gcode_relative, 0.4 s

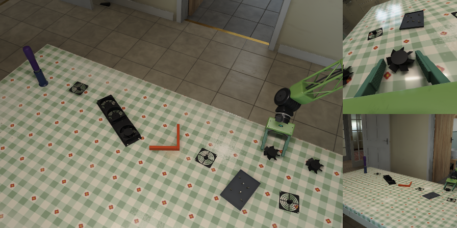R 1039 63 16, 20 88 -44, 97 -22 -1, 77. Base. Camera 1356 780 1084, 11 -62 -78, -98 -17 0

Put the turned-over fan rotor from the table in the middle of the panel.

G91 G1 X-0.4 Y0.6 Z22.1 A-9.5 B1.5 C6.6 S76.7
